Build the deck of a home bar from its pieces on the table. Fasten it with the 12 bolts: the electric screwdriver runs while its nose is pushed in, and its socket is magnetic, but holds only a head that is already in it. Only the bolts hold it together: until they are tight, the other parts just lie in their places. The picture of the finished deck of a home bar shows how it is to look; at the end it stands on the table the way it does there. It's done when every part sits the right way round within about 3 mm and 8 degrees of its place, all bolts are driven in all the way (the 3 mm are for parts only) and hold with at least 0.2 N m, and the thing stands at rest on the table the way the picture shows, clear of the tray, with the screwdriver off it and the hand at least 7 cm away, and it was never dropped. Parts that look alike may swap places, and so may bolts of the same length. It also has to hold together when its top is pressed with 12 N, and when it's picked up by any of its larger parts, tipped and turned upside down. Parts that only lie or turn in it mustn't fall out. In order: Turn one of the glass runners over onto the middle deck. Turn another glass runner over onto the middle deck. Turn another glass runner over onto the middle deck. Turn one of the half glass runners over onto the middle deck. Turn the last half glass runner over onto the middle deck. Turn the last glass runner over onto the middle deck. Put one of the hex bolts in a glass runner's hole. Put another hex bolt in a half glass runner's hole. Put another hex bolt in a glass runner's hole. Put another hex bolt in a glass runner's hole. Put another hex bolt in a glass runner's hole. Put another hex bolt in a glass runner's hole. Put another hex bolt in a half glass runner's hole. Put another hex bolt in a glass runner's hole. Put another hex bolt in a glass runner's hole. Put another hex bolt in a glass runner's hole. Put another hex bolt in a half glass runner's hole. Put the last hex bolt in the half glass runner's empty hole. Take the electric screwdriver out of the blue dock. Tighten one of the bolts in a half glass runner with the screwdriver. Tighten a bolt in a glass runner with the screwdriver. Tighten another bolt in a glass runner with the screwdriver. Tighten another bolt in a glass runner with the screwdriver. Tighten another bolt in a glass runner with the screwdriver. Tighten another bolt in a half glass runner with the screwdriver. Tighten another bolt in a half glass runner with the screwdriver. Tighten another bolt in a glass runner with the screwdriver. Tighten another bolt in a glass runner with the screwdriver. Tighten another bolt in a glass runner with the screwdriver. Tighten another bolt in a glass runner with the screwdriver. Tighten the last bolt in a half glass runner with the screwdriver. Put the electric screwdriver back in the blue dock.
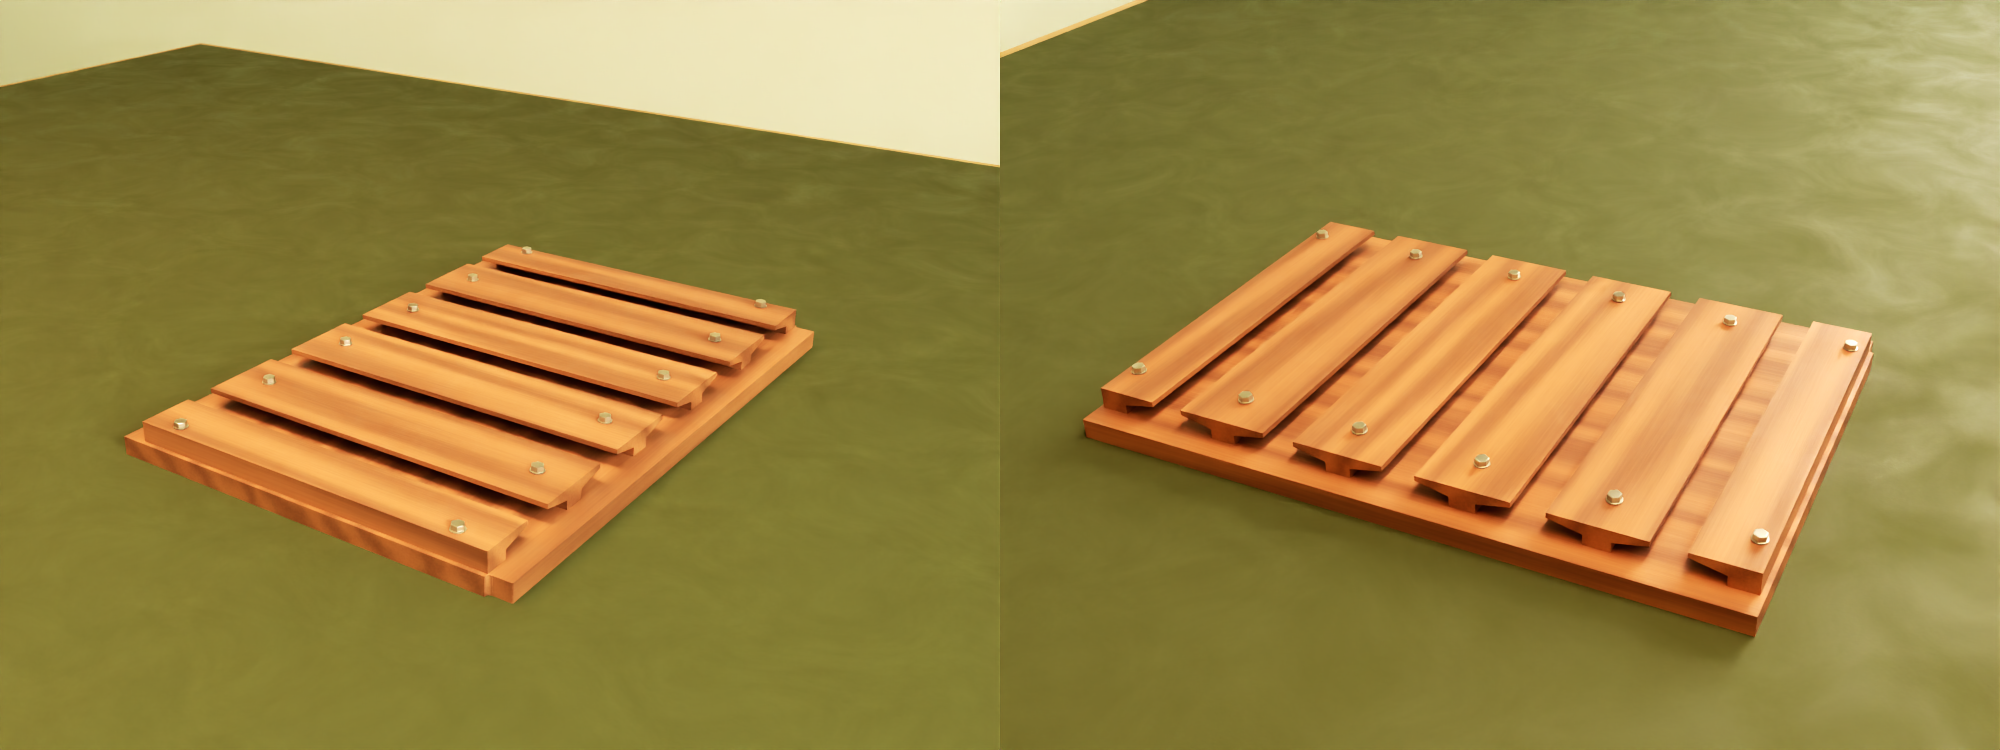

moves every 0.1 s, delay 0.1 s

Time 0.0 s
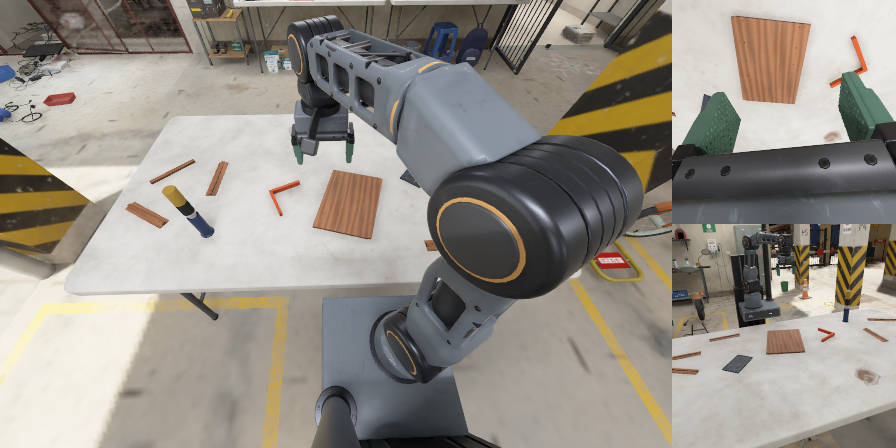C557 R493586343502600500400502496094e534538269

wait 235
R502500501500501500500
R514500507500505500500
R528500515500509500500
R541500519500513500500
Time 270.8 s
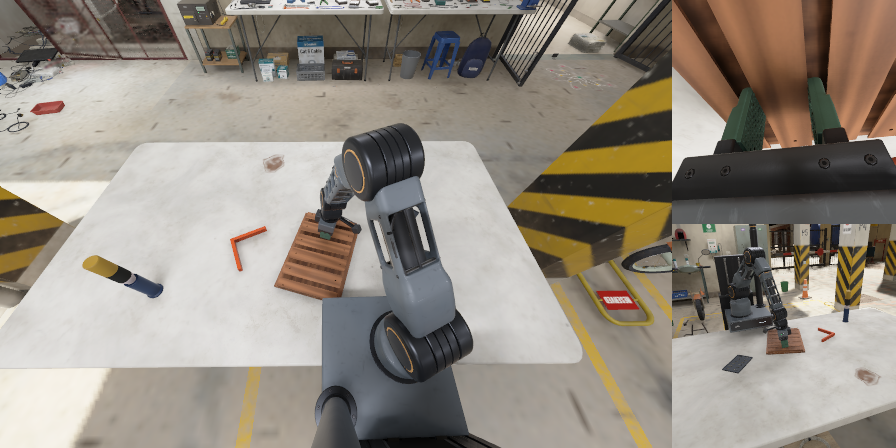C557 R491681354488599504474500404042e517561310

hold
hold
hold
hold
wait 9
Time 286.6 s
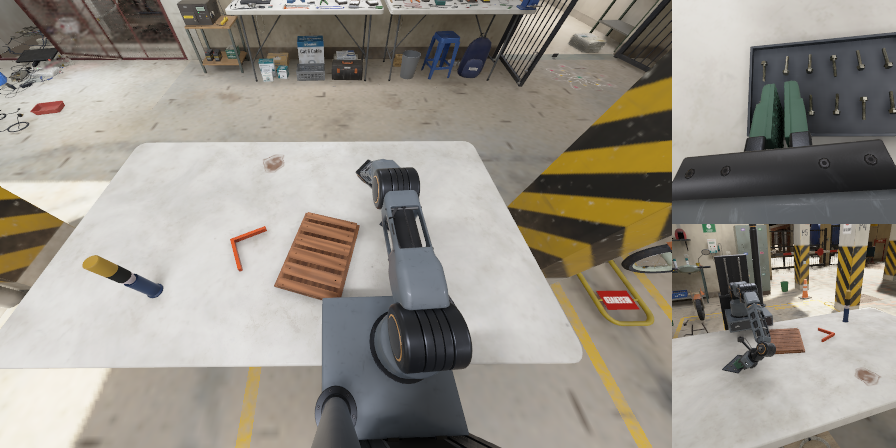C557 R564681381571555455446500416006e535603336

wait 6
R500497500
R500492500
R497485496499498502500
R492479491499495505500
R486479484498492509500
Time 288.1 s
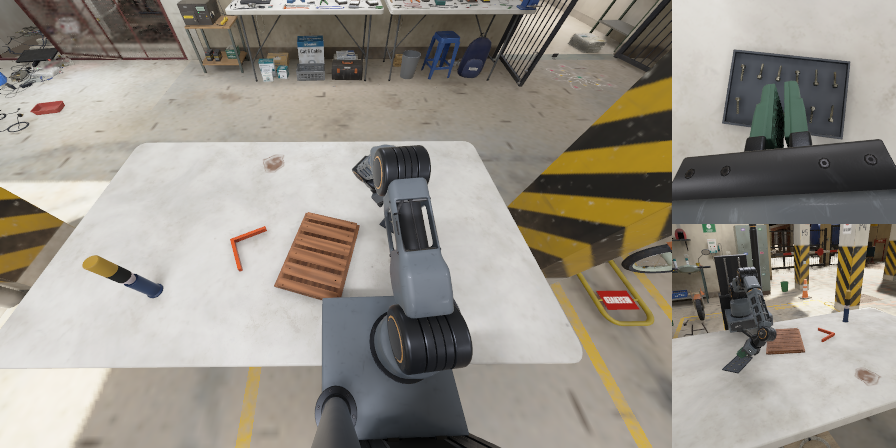C557 R557671373567565464462489408006e532581329

R478495477496487514500
R479495476497487514500
R479496475497487514500
R479497475497487514500
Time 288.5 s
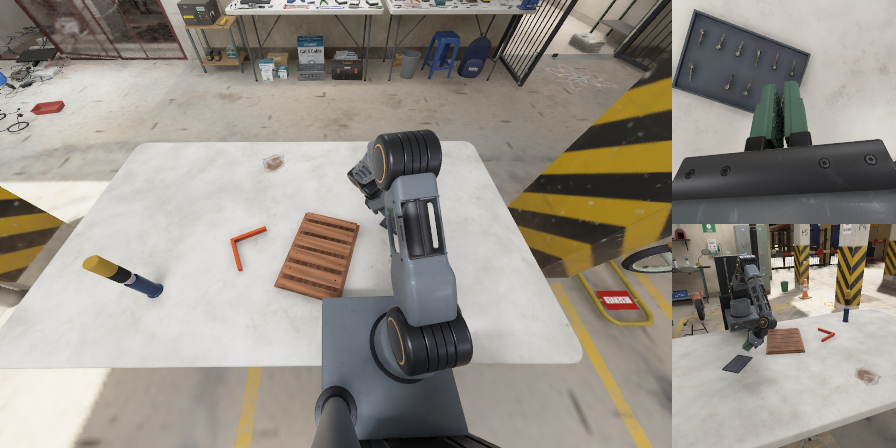C557 R549669363559576473483479404006e529568320

R479497477497487514500
R479497477497486514500
R479498476496487514500
R478498474496487514500
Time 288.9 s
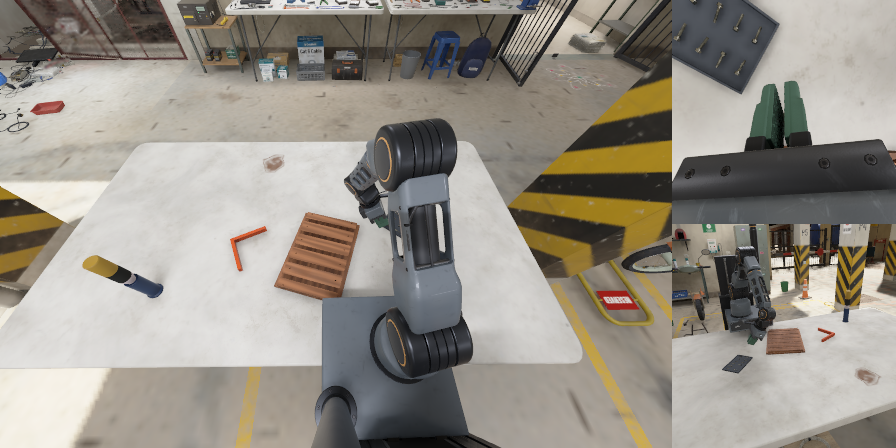C557 R541668354549584479504474404006e528559312

R478498474497487514500
R478500475497487514500
R478502477497487513500
R478502477497487514500
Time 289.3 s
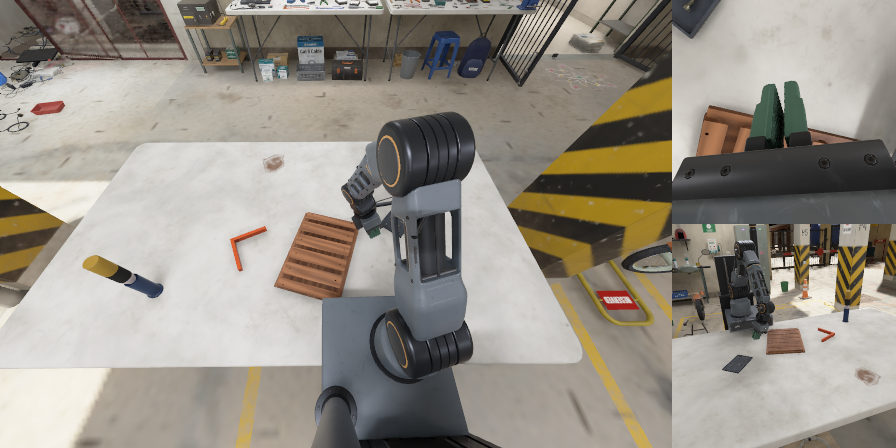C557 R532667343535592483528472408006e528552303

R477501476496486514500
R477500476496486514500
R477501476497487514500
R477501475497487514500
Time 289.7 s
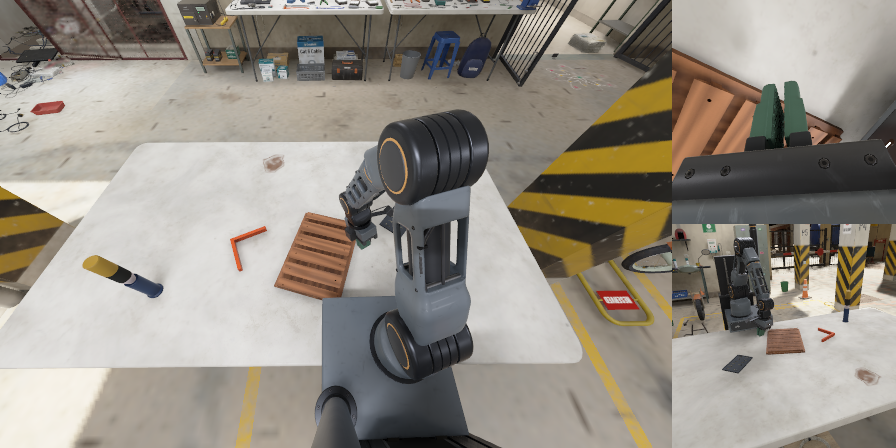C557 R521668332518597483554476419006e527548297

R477502475496487514500
R477503476496487514500
R476505476496487514500
R476506475497487514500
